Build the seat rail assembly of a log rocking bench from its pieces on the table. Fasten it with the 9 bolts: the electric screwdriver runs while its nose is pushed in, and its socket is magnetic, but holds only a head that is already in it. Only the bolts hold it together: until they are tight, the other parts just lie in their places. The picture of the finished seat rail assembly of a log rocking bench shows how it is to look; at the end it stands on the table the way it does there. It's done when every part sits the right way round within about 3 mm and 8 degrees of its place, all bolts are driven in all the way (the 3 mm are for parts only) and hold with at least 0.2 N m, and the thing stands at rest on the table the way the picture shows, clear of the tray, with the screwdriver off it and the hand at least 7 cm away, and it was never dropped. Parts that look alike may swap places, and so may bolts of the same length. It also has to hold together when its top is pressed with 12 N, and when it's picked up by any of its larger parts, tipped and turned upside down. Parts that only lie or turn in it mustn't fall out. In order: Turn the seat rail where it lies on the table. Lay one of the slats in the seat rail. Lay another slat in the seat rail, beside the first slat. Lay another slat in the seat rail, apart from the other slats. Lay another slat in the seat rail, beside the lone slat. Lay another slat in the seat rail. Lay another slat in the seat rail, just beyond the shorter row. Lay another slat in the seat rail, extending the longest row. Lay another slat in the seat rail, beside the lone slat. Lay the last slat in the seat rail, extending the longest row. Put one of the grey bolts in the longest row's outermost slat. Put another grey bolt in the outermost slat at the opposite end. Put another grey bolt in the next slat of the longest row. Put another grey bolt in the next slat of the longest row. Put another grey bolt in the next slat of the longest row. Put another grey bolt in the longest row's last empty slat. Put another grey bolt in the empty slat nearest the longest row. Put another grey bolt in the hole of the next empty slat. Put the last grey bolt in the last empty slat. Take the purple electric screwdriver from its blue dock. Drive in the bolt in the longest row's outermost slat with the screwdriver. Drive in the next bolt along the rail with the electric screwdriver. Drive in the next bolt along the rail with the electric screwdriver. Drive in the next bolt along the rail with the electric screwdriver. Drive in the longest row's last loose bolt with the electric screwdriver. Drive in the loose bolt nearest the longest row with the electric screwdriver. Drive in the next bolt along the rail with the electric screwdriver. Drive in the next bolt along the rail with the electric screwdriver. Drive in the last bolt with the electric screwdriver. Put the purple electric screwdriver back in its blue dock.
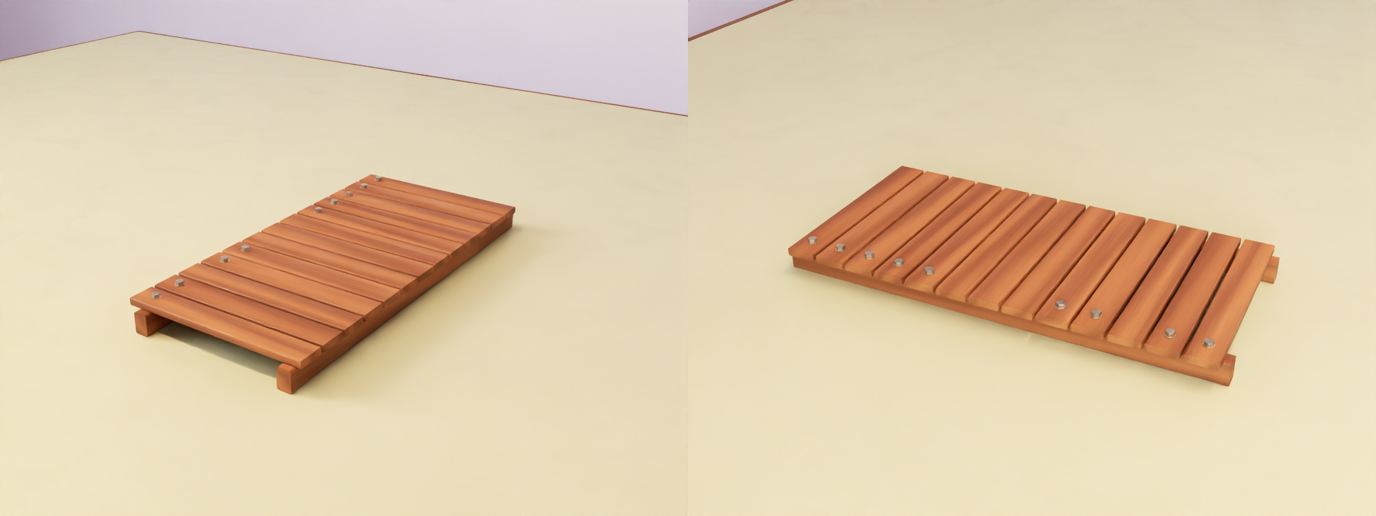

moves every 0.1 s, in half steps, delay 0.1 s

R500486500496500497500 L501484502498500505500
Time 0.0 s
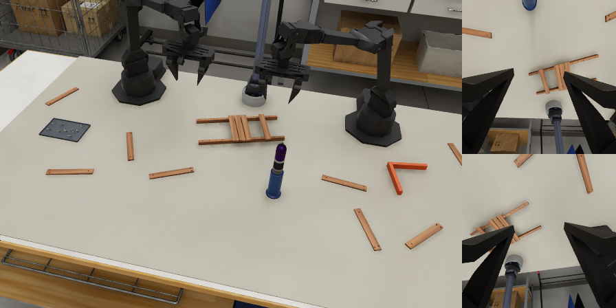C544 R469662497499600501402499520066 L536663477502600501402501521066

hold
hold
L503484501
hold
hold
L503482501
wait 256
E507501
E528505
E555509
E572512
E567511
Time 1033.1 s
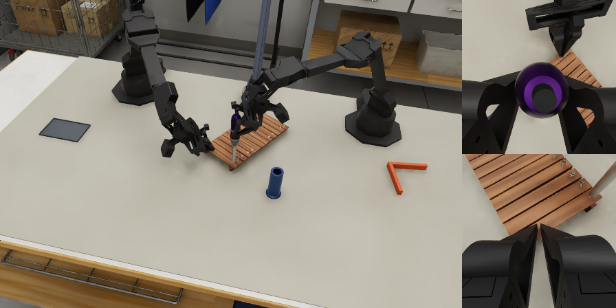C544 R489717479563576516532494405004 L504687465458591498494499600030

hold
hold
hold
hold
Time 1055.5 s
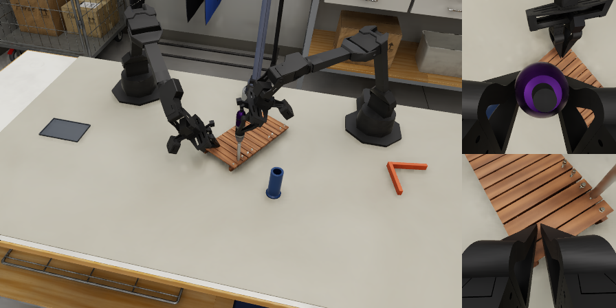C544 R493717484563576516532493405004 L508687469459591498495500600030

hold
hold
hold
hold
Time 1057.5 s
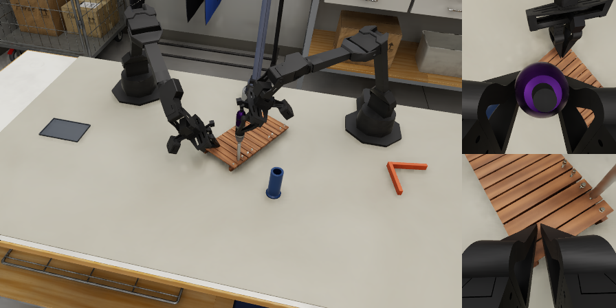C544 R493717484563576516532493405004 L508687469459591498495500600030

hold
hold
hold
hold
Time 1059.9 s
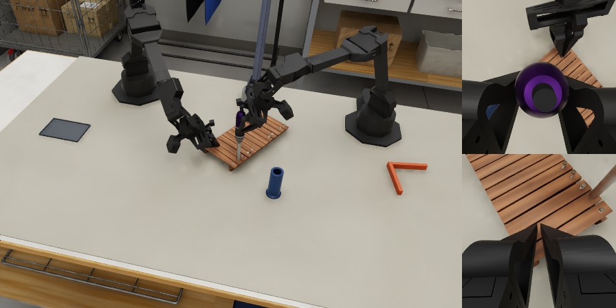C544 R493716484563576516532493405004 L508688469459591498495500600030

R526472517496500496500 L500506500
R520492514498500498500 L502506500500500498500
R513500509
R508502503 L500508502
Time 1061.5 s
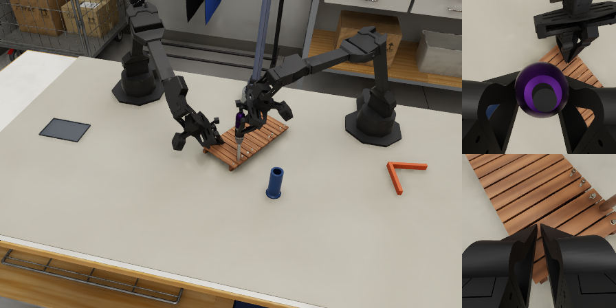C544 R497717488563576516532493405004 L508689469459591498494499600030

L500506500
hold
hold
L500508500
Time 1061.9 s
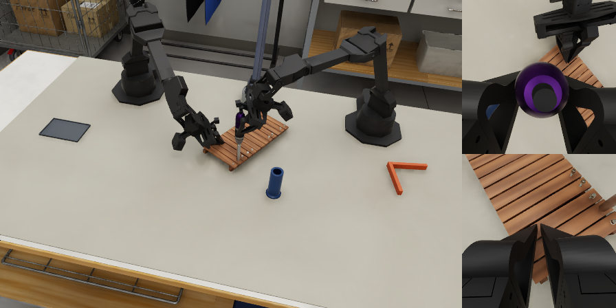C544 R497717488563576516532493405004 L508689469459591498495499600030

hold
L500508502
hold
L500508500
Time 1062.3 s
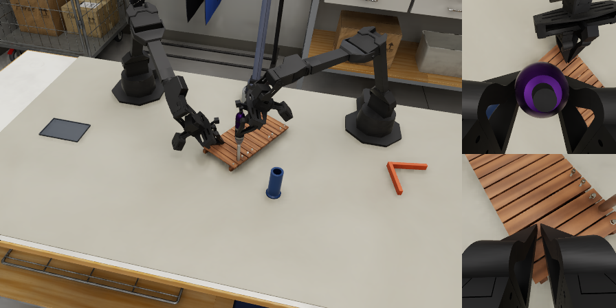C544 R497717488563576516532493405004 L508689469460591499495499600030

hold
hold
hold
R495520507501498506500 L500508500
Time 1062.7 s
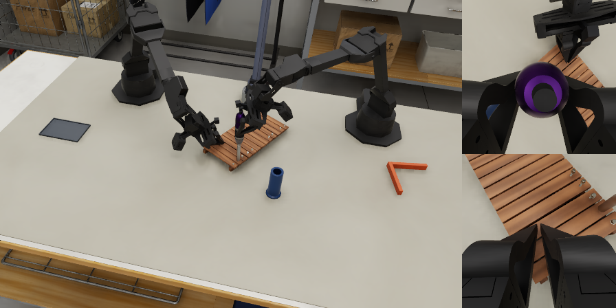C544 R497717488563576516532493405004 L508689469460591499495499600030

L500510500
hold
L500510500
hold
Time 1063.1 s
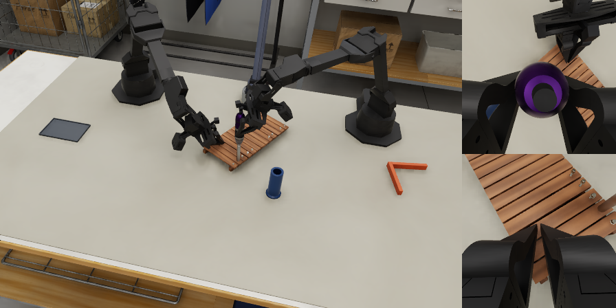C544 R497717488563576516532493405004 L508689469460592499495499600030

L500510500500500498500
hold
hold
L500512500
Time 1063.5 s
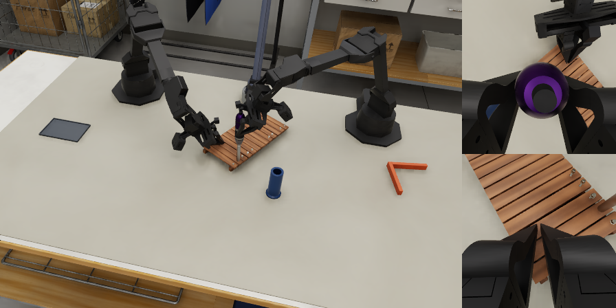C544 R497717488563576516532493405004 L508689469460592499494499600030

hold
hold
hold
hold
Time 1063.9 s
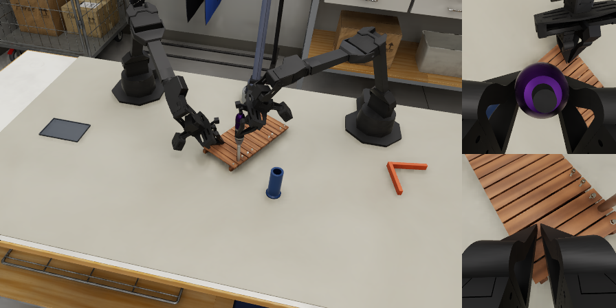C544 R497717488563576516532493405004 L508689469460592499494499600030

L500512500500502496500
hold
hold
hold
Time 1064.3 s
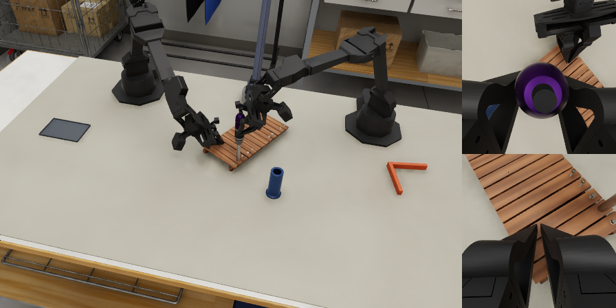C544 R497717488563576516532493405004 L508689469460592499494499600030

hold
hold
hold
hold
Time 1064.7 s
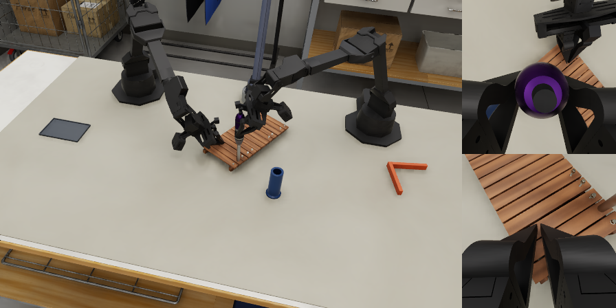C544 R497717488563576516532493405004 L508689469460592499494499600030

hold
hold
hold
hold
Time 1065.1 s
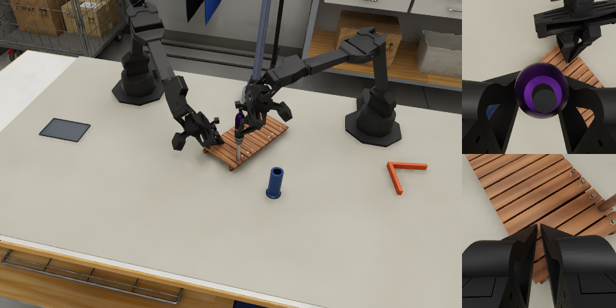C544 R497717488563576516532493405004 L508689469460592499494499600030

hold
hold
hold
hold
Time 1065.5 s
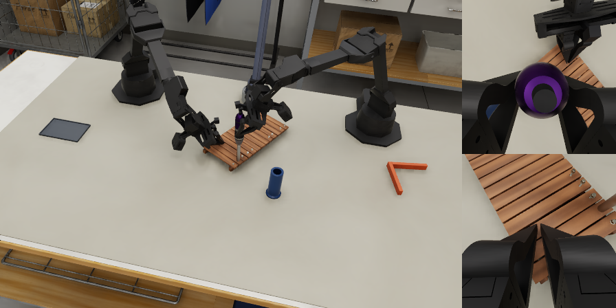C544 R497717488563576516532493405004 L508689469460592499494499600030

hold
hold
hold
hold
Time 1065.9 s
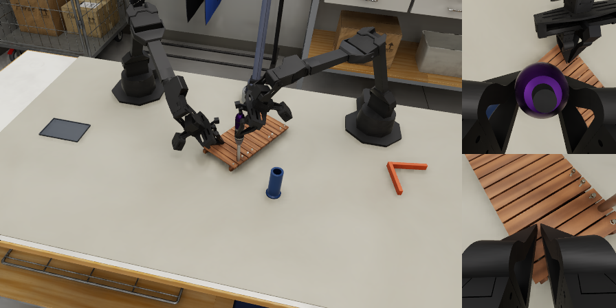C544 R497717488563576516532493405004 L508689469460592499494499600030

hold
hold
hold
hold
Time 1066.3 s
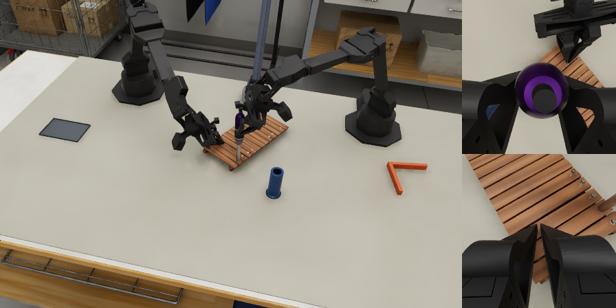C544 R497717488563576516532493405004 L508689469460592499494499600030

hold
hold
hold
hold
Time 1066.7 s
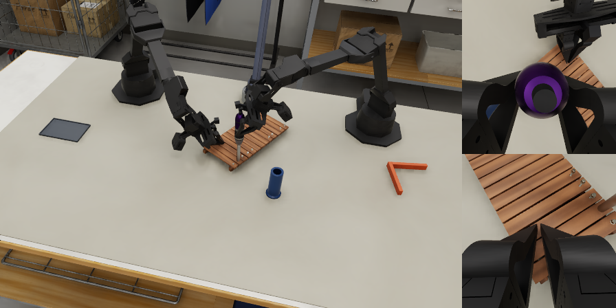C544 R497717488563576516532493405004 L508689469460592499494499600030

hold
hold
hold
hold
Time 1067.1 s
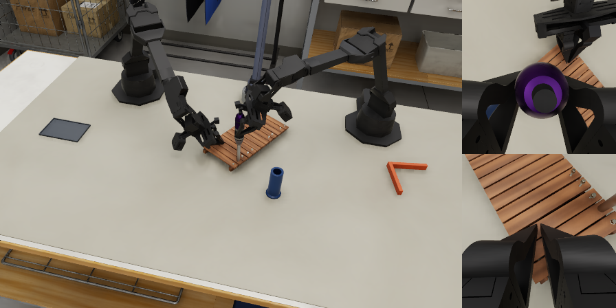C544 R497717488563576516532493405004 L508689469460592499494499600030

hold
hold
hold
hold
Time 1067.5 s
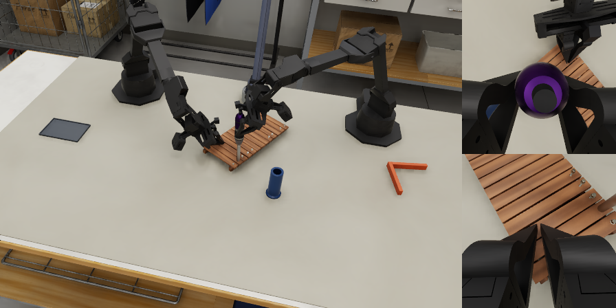C544 R497717488563576516532493405004 L507689469460592499494499600030

hold
hold
hold
hold
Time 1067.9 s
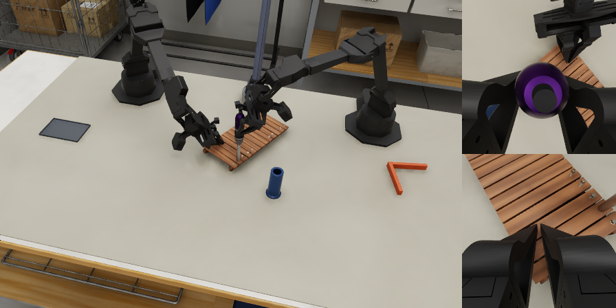C544 R497717488563576516532493405004 L507689469460592498494499600030

hold
hold
hold
hold
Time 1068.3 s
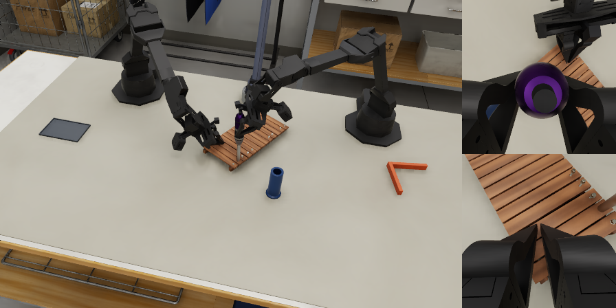C544 R497717488563576516532493405004 L507689469460592498494499600030

hold
hold
hold
hold
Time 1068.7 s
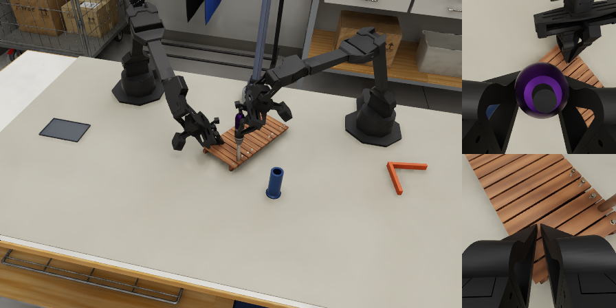C544 R497717488563576516532493405004 L507689469460592498494499600030

hold
hold
hold
hold
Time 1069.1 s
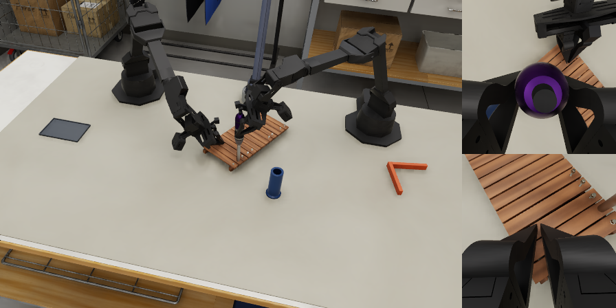C544 R497717488563576516532493405004 L507689469460592498494499600030

hold
hold
L500508498500502498500
L498486496498500502500
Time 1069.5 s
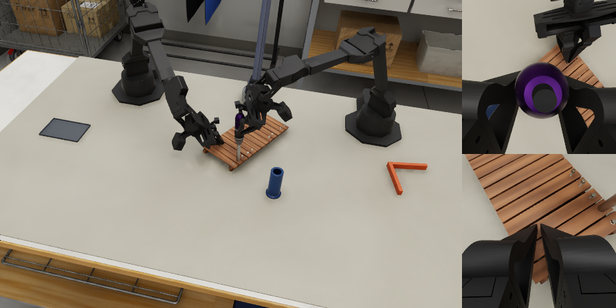C544 R497717488563576516532493405004 L507689469460592498494499600030

L493456495497500508500
L493436495495498511500
L495422494495500513500
L498412498493500513500
